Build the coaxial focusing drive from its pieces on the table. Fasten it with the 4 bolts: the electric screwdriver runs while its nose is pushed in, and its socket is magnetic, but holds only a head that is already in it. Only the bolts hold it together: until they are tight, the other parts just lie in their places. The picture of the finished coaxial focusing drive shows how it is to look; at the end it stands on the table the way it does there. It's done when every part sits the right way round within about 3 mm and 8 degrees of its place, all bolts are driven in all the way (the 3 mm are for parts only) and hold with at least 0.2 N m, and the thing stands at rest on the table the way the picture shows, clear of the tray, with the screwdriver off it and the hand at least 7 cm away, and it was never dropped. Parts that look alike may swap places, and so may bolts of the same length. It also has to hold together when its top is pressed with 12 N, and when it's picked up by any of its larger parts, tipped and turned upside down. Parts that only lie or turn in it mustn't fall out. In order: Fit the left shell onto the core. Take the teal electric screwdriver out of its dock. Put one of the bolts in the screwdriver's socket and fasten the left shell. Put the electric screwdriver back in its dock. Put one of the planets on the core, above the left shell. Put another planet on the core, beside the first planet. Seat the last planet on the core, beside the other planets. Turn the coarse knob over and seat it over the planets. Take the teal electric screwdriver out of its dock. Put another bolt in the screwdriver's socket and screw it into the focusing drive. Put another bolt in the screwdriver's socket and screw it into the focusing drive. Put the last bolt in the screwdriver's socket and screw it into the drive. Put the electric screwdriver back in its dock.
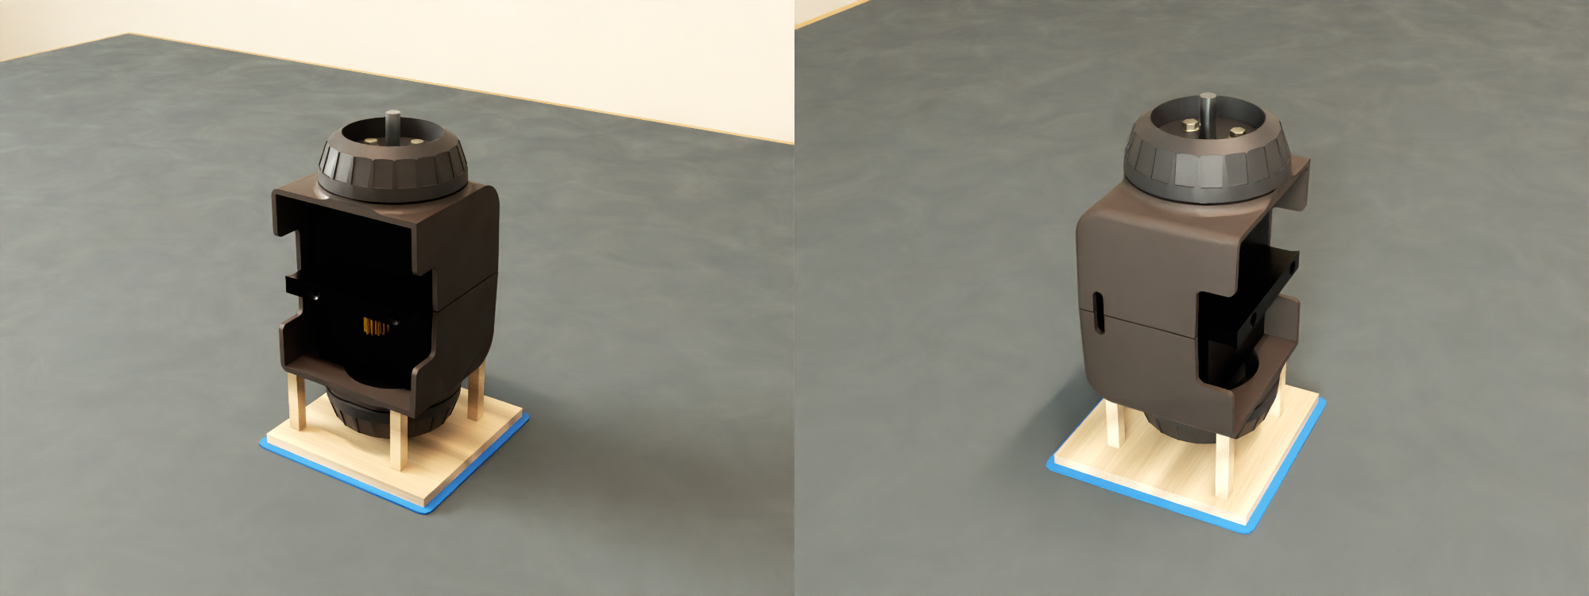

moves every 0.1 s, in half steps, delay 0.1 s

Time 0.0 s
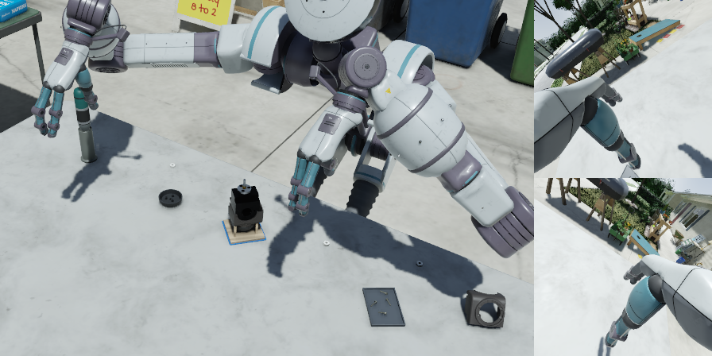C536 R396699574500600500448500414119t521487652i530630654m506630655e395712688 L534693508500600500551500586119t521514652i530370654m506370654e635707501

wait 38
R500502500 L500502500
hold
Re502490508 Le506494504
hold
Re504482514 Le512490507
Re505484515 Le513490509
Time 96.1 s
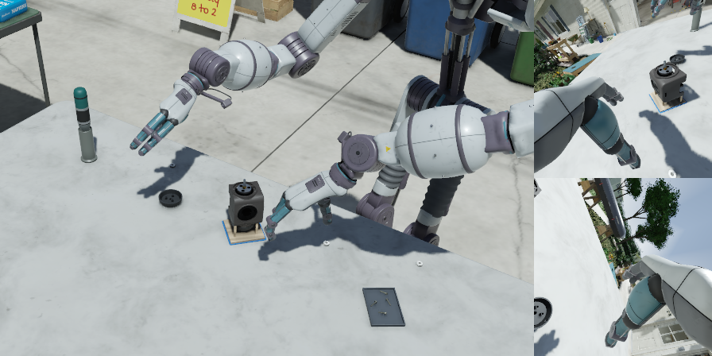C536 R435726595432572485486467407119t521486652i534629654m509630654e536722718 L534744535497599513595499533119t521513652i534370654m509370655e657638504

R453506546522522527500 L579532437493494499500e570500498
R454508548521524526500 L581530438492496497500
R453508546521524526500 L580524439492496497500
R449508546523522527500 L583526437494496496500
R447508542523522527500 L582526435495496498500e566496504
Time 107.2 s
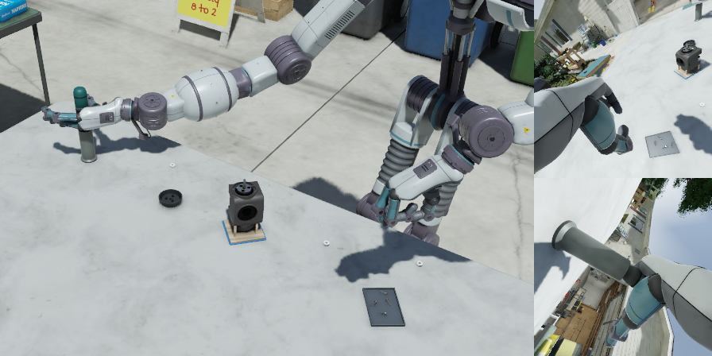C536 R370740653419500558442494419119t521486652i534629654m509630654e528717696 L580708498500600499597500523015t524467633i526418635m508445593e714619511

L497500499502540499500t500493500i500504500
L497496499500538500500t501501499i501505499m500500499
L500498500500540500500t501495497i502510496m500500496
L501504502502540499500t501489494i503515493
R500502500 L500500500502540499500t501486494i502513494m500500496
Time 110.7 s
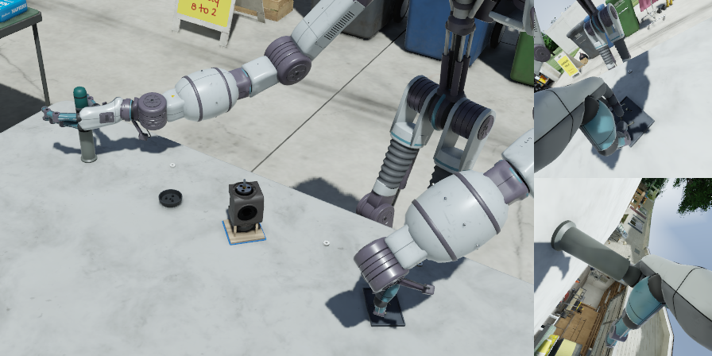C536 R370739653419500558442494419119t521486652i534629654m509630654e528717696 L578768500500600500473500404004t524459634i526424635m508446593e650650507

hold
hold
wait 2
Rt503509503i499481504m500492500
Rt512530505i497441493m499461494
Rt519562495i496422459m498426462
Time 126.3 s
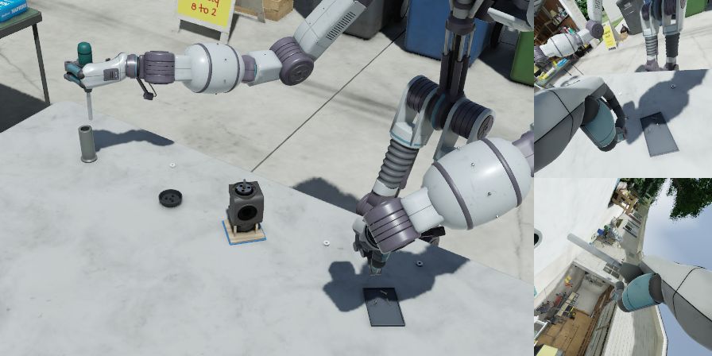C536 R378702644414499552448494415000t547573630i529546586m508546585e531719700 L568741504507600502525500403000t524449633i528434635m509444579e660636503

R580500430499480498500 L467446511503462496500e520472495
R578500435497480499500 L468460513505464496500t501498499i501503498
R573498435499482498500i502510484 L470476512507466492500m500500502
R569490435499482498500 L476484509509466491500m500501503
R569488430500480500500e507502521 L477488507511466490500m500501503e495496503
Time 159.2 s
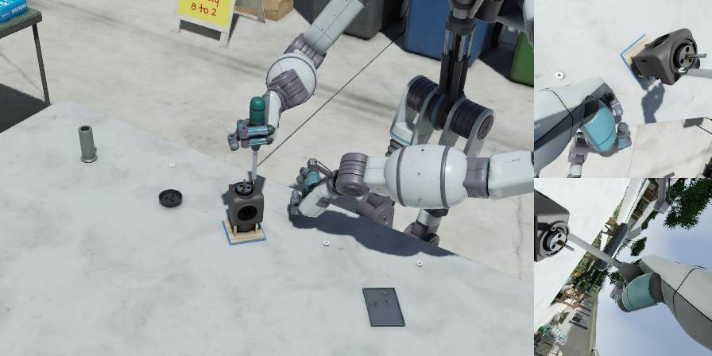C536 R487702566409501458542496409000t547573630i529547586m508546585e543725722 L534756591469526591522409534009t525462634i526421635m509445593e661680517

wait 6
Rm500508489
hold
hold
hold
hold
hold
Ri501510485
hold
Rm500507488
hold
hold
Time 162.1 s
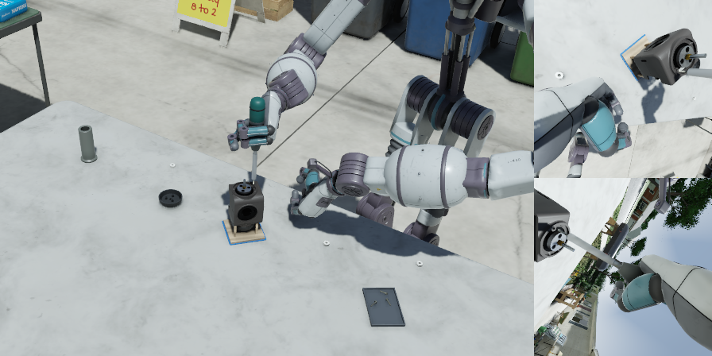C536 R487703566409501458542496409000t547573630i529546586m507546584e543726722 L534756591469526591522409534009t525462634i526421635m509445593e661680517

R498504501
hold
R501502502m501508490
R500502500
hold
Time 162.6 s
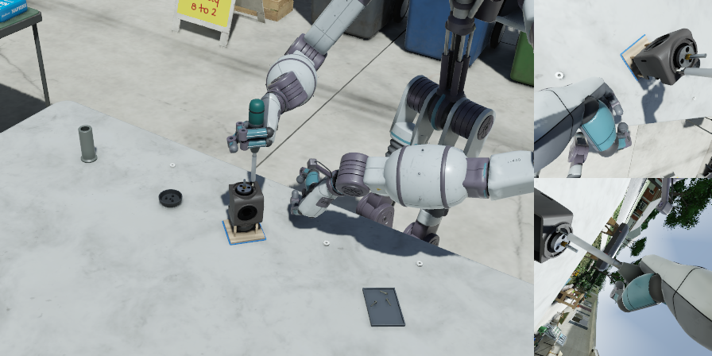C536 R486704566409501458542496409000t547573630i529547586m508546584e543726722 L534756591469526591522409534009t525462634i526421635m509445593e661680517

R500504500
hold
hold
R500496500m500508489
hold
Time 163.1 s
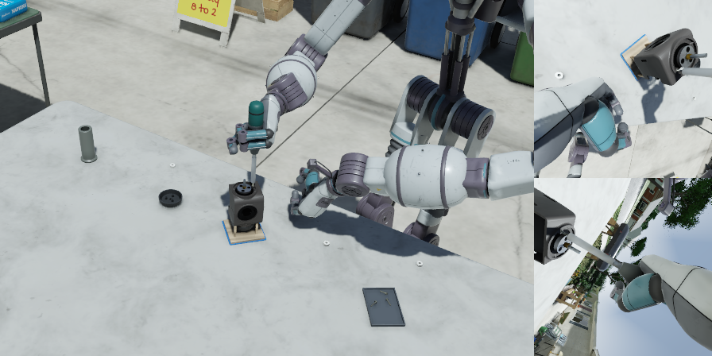C536 R486705566409501458542496409000t547573630i529547586m508546585e544726722 L534756591469526591522409534009t525462634i526421635m509445593e661680517

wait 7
R500502500
R500506500
R500510500
R500510500
R500510500
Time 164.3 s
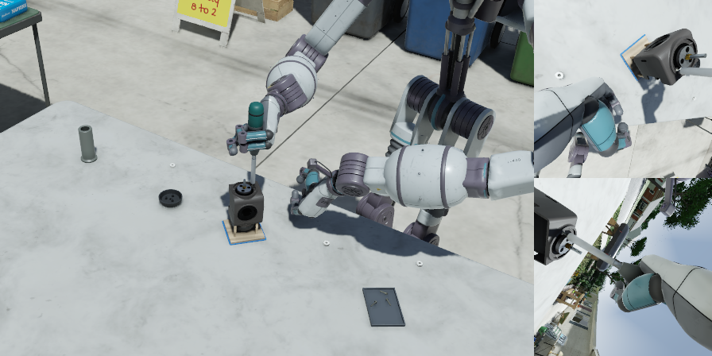C536 R486706566409501458542496409000t547573630i529547586m508546585e545727722 L534756591469526591522409534009t525462634i526421635m509445593e661680517

R501512502
R501516502
R500516500
R500514500
R502512499i502510484
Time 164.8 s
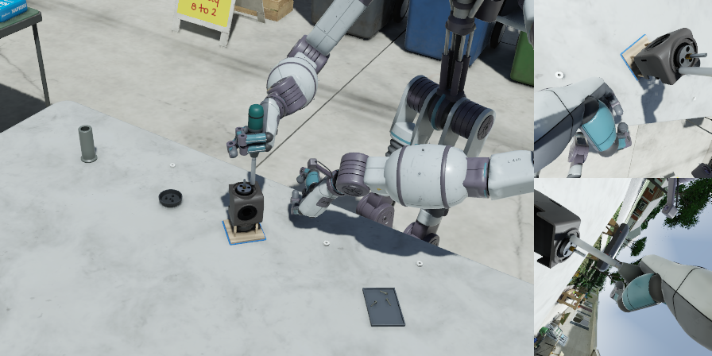C536 R486708566409502458542495409000t547573630i529547586m508546585e545727722 L534756591469526591522409534009t525462634i526421635m509445593e661680517

R502510499
R502508499
hold
R503506501
hold
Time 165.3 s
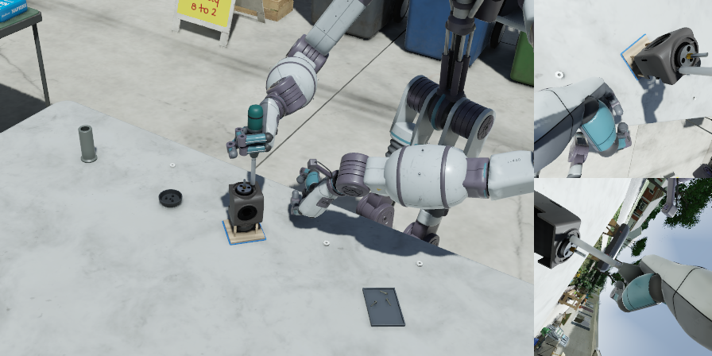C536 R486708566409503458542495409000t547573630i529547586m507546584e545727722 L534756591469526591522408534009t525462634i526421635m509445593e661680517

hold
hold
R502508499
hold
hold
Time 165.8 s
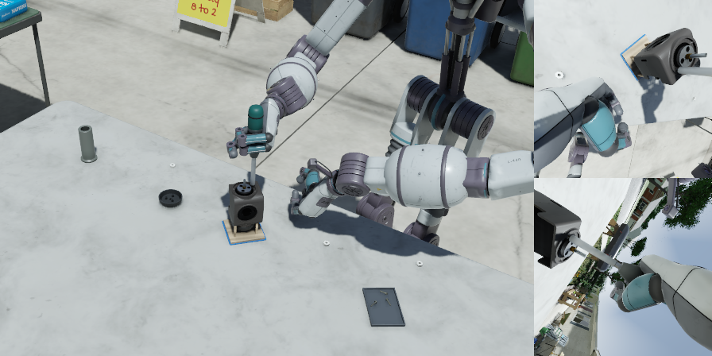C536 R486708566409502458542495409000t547573630i529547586m508546584e545727722 L534756591469526591522409534009t525462634i526421635m509445593e661680517

R501508502
hold
hold
R502508499
R502510499
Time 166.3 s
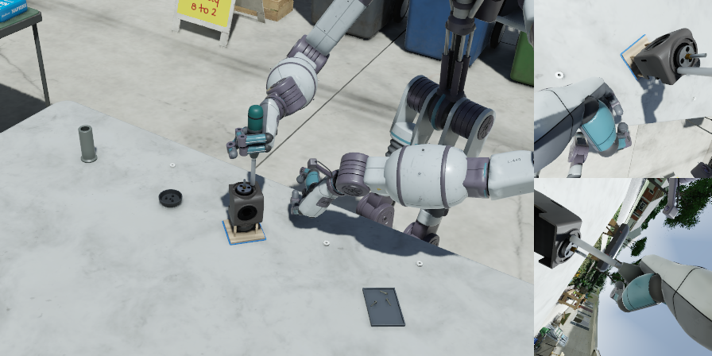C536 R486708566409502458542495409000t547573630i529547586m508546584e545727722 L534756591469526591522409534009t525462634i526421635m509445593e661680517

hold
hold
hold
hold
hold
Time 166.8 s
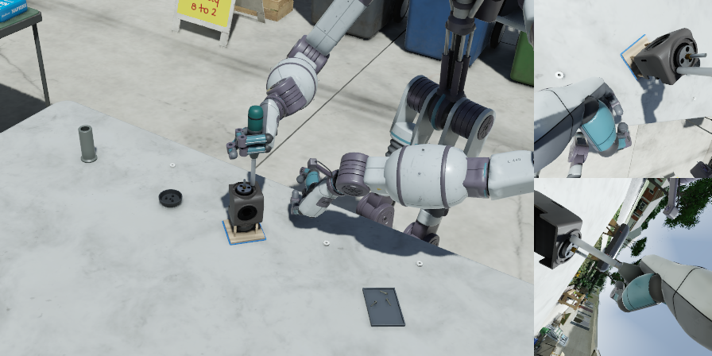C536 R486709566409502458542495409000t547573630i529547586m508546584e545727722 L534756591469526591522409534009t525462634i526421635m509445593e661680517

hold
R503510501i501510484
hold
hold
hold
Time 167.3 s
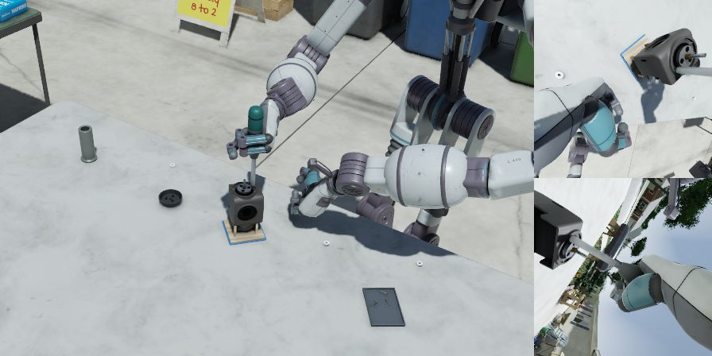C536 R486709566409502458542495409000t547573630i529547586m508546584e546727722 L534756591469526591522409534009t525462634i526421635m509445593e661680517

hold
hold
hold
R500510500
hold
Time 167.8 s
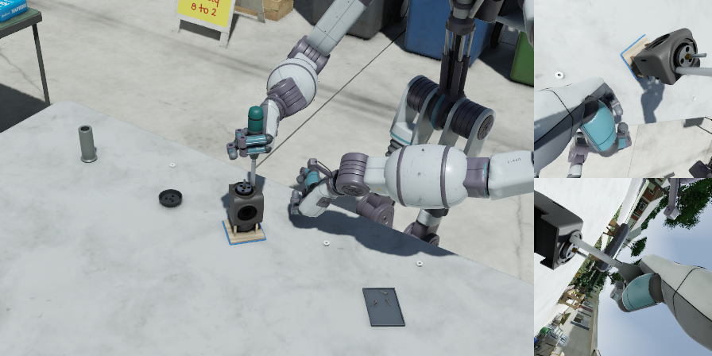C536 R486709566409502458542495409000t547573630i529547586m508546584e546727722 L534756591469526591522409534009t525462634i526421635m509445593e661680517

hold
hold
hold
hold
R503508501
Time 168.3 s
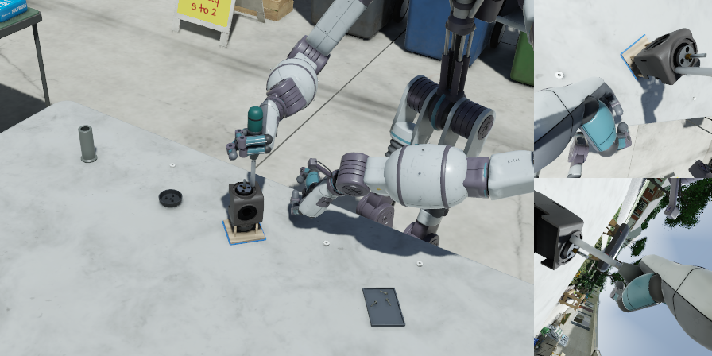C536 R486709566409502458542495409000t547573630i529547586m508546584e546727722 L534756591469526591522409534009t525462634i526421635m509445593e661680517

hold
hold
R502510499
Ri502510484m501508489
hold
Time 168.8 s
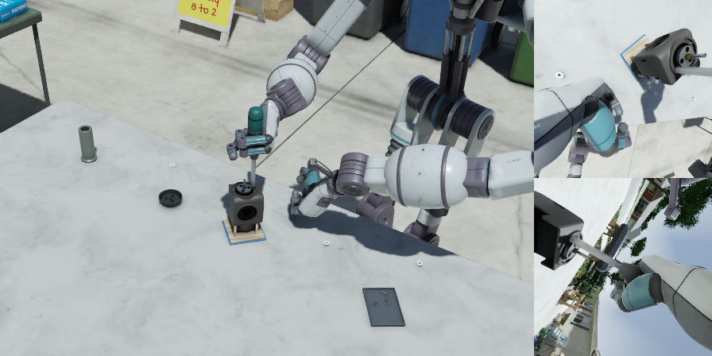C536 R486709566410502457542495410000t547573630i529547586m508546585e546727722 L534756591469526591522409534009t525462634i526421635m509445593e661680517

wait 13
Rm500508489
hold
hold
hold
hold
hold
hold
hold
hold
hold
hold
hold
hold
Rm501508489
hold
hold
hold
Ri501510484
hold
hold
hold
hold
hold
hold
Rm500508489
hold
Ri502510484
hold
hold
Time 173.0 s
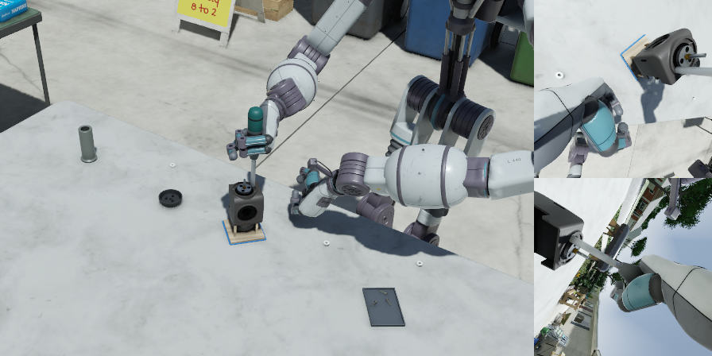C536 R486709566409502458542495409000t547573630i529547586m507546584e546727722 L534756591469526591522409534009t525462634i526421635m509445593e661680517

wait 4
R501502502m501508489 L499500498498500501500i500499500
R501480502 L502500490490506502500
R495454504 L505500482482512504500
R482432513501504502500 L508502474473518504500
R462430527500510500500 L511502473469520505500
R440460541499516498500 L513502472468522506500
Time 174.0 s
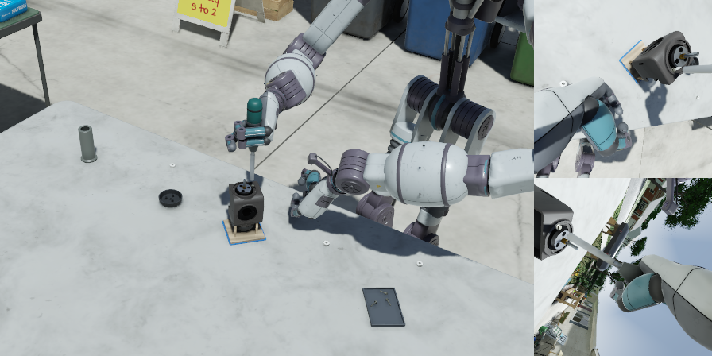C536 R485701567409501459541496409000t548573630i529546586m508546584e541724722 L535756588474536590527413542009t525462634i526421635m509445593e661677515

R425492553501520497500 L514504474467522504500
R415506559501524497500m500508489 L516504473467522504500
R412506561502524499500 L516502473466522507500
R413508560499524498500 L517504475466524507500
R416508561499524498500 L515504475465524505500e493476490
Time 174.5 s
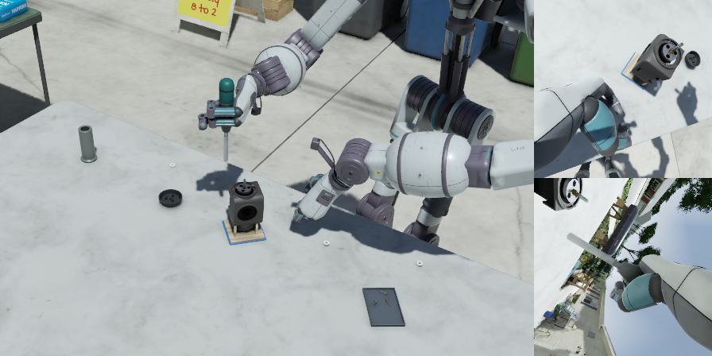C536 R466697581403501474526496403000t548573630i529546586m508546584e540723726 L539758580488559579541430559009t525462634i526420635m509445593e660671513

R418512560501524497500e503500507 L515504475467522504500
R416510561502522499500i501510485 L516504473467522504500
R414508562502522499500 L519502474468522506500
R417510563501524497500 L519502475468522506500
R419506562499524498500 L519502475468522506500
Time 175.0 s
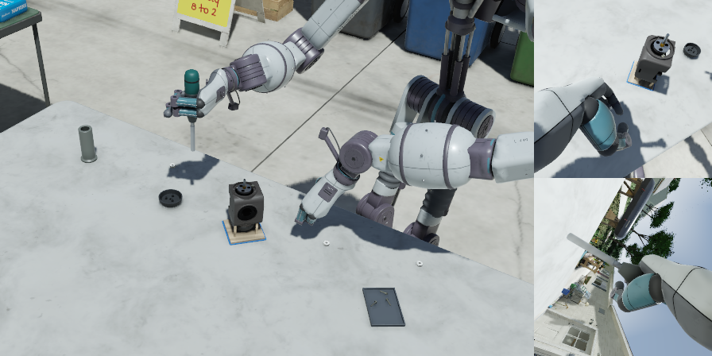C536 R444699597400501493507496400000t547573630i529547586m508546584e541723727 L544759572498580560557452566009t525462634i526420635m509445593e660666511

R419504558499524498500 L517502475465522505500
R413506556499522498500 L517504475465522505500
R413508554501522497500 L518504476468522506500
R415510555501524497500 L518506478468522506500e506490495
R421508557499524498500 L521504479468522506500
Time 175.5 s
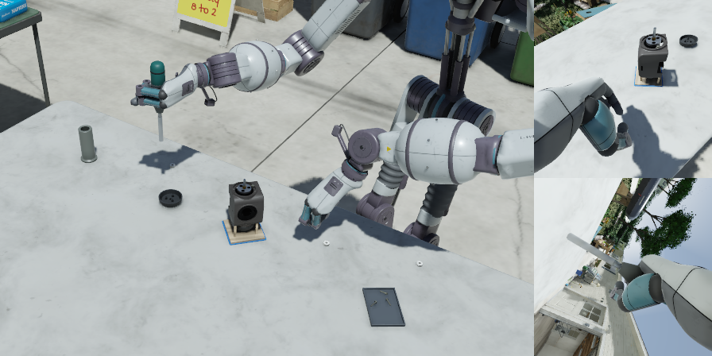C536 R422701613401501513487496401000t547573630i529547586m508546584e540724724 L548760564502594534572475565009t525462634i526420635m509445593e662663510

R420508560499522498500 L519502475465522505500
R416508561499522498500 L519504475468522506500
R416510561499524498500 L518514478469520505500
R415510559499524498500 L515524484478516504500
R413506560501522497500 L507534492487510501500
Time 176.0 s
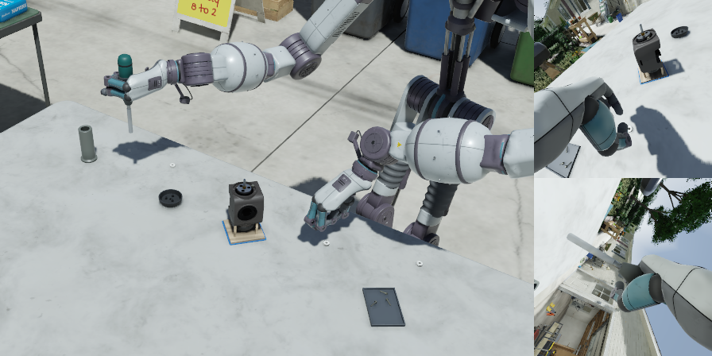C536 R401703629405501532468496405000t547573630i529547586m508546584e538723716 L553761557501600506584496554009t525462634i526420635m509445593e665662509

R412502563501522497500 L503532496
R411506566498522496500 L500520500
R414510567498522496500
R417510563499522498500
R427512552499520498500
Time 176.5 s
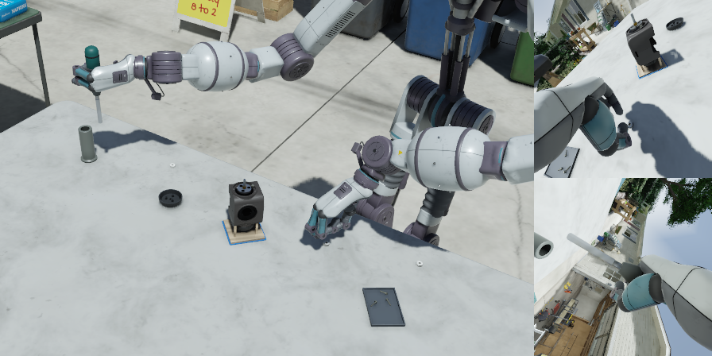C536 R379705647413501550450496414000t547573630i529547586m508546584e531719707 L553767556500600500587500550009t525462634i526420635m509445593e665665510

R455518527m500508490
R483522506
hold
hold
R502496499
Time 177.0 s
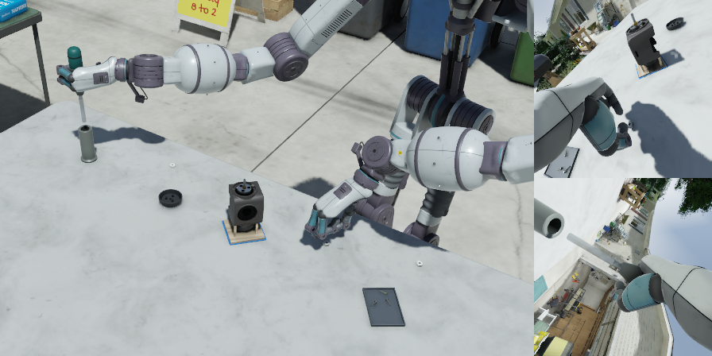C536 R369710654418501558442497418000t547573630i529547586m508546584e527716700 L554767556500600500587500550009t525462634i526420635m509445593e665665510

hold
hold
hold
hold
R500498500
hold
